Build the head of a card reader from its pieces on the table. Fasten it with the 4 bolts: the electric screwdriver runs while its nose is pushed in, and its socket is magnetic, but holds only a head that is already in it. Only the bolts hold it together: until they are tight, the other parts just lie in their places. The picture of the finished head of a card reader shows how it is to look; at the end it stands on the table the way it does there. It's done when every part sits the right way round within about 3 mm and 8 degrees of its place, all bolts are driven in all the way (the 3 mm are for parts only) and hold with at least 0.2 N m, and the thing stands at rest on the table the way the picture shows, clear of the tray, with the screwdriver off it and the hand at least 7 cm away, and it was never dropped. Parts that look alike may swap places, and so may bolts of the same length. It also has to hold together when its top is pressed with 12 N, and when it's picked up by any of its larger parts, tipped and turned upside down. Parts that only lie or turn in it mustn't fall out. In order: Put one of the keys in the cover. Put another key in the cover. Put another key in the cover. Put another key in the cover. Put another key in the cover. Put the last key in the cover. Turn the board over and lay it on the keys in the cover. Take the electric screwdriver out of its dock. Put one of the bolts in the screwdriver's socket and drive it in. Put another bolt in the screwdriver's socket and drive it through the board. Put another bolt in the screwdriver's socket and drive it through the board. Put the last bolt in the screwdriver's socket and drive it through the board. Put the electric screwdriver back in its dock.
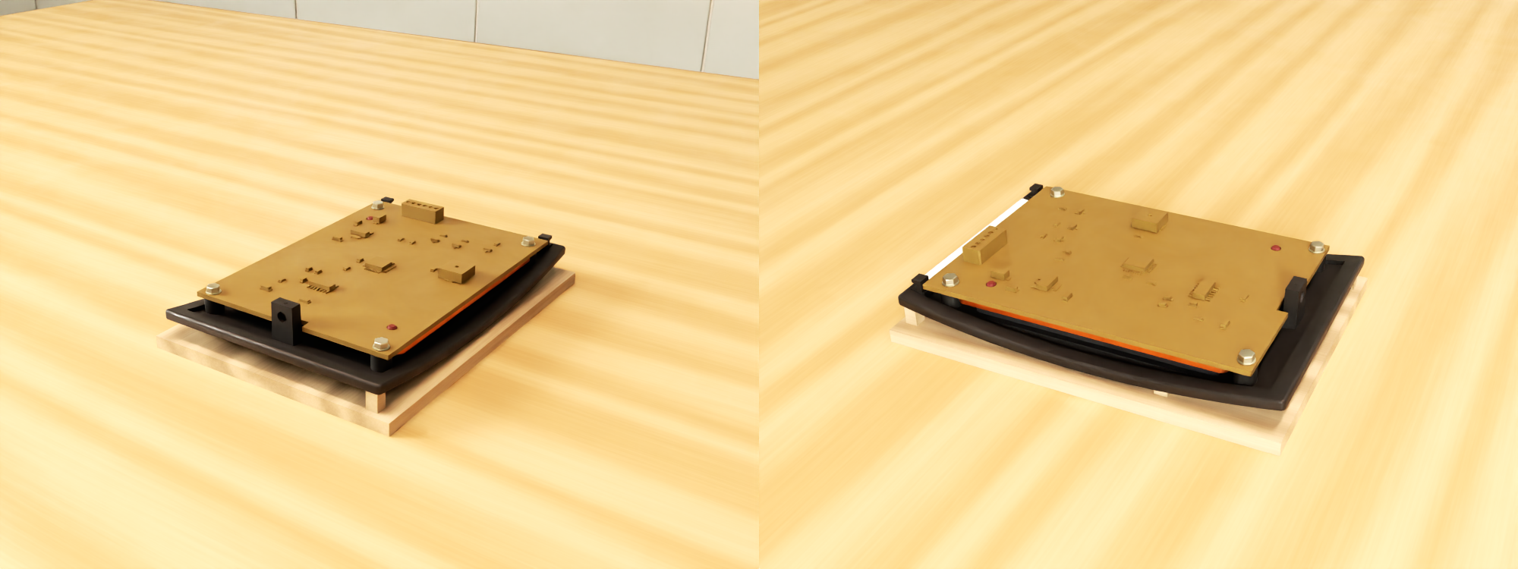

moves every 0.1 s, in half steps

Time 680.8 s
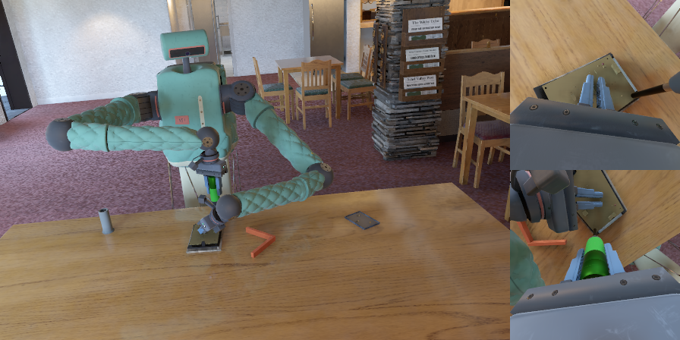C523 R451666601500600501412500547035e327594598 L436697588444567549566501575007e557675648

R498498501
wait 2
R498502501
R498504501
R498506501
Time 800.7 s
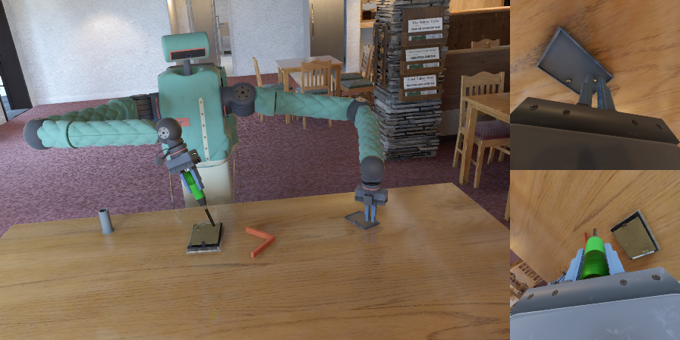C523 R442643562533592479418539542035e302594608 L597702591499600499584500446010e613626716

L499502504
L499504504
L499504502
L498502501
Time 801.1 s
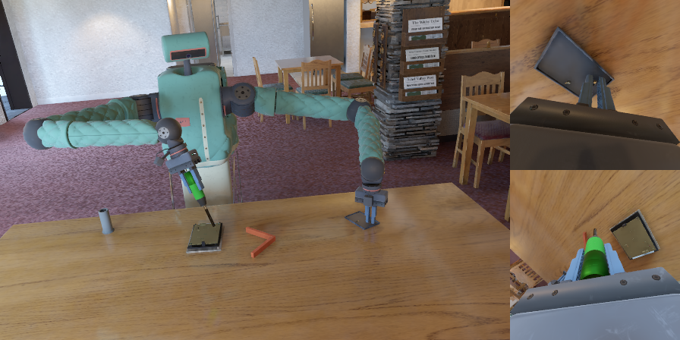C523 R442643562533592479418539542035e302594608 L597704591499600499584500446010e613626716

L498500501
hold
L499498502500500500497
hold
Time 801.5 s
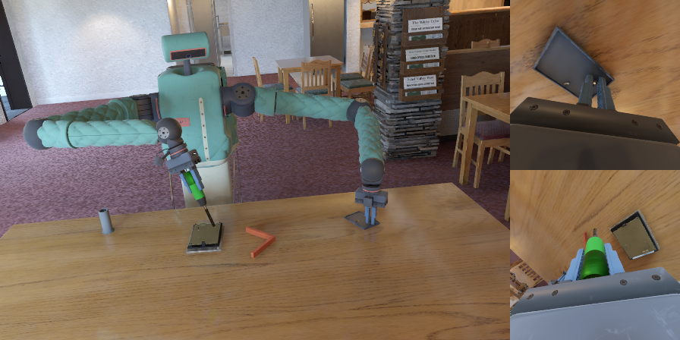C523 R442643562533592479418539542035e302594608 L597704591499600500584500446006e613627715

hold
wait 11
L497496503
L494496505
L491494508
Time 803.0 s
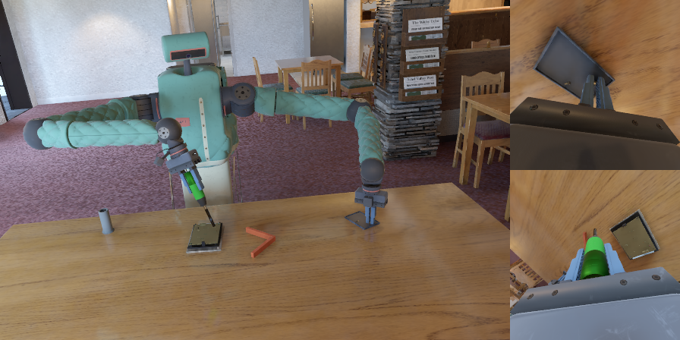C523 R442643562533592479418539542035e302594608 L597704591499600500584500446006e613626716

L491494510
L491494510
L493496508
L494496505
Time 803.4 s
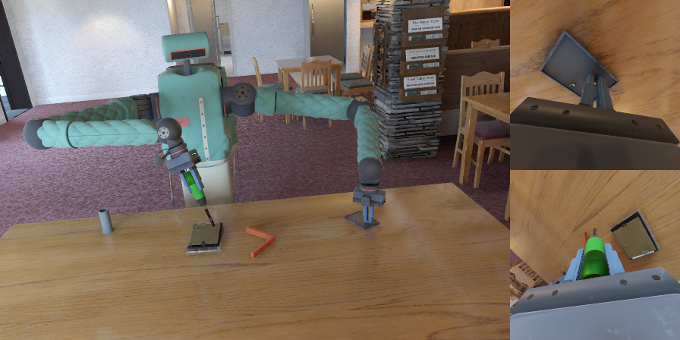C523 R442643562533592479418539542035e302594608 L595704593499600500584500446006e614626717

L497496503500500500504
hold
L498496501
hold
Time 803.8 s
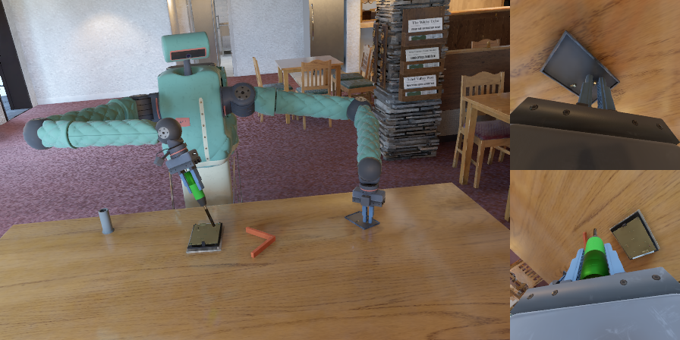C523 R442643562533592479418539542035e302594608 L595704593499600500584501446010e614626717

L496496499
L495496496
L493496494
L494496492
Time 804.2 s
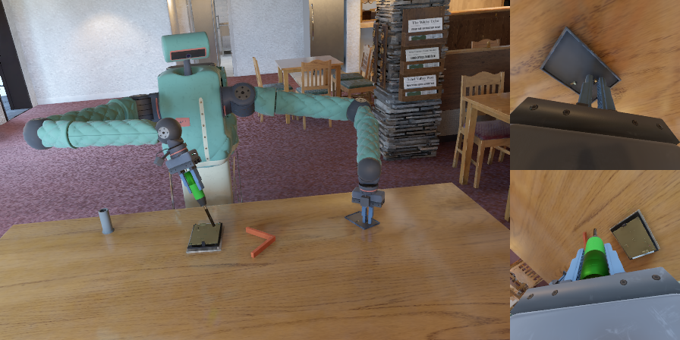C523 R442643562533592479418539542035e302594608 L594704592499600500584501446010e613626716

L492496491
L492496493
L493496496
hold
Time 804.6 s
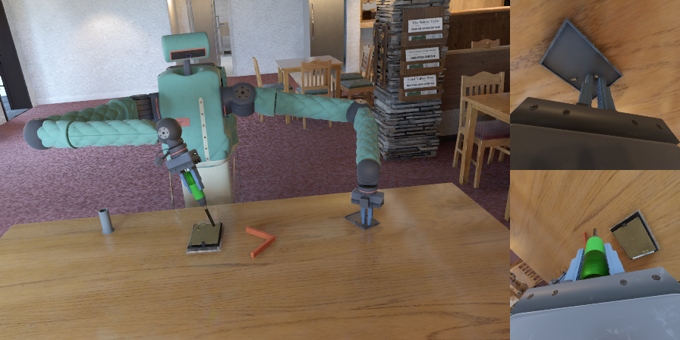C523 R442643562533592479418539542035e302594608 L593704590499600500584501446010e613628714

hold
L498494501
hold
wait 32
L499498502
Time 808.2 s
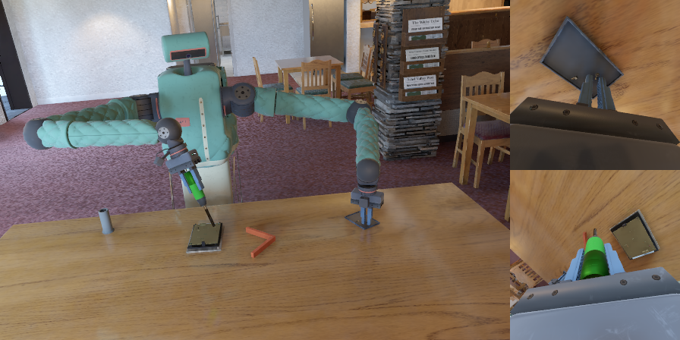C523 R442643562533592479418539542035e302594608 L593704590499600500584501446010e613628714

L500498500
hold
hold
L499496502498500499497
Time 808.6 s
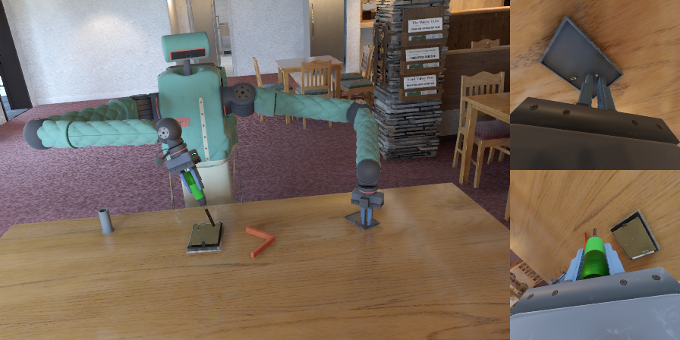C523 R442643562533592479418539542035e302594608 L593704590499600500584501446010e613628714

hold
L499496502500500500497
hold
hold
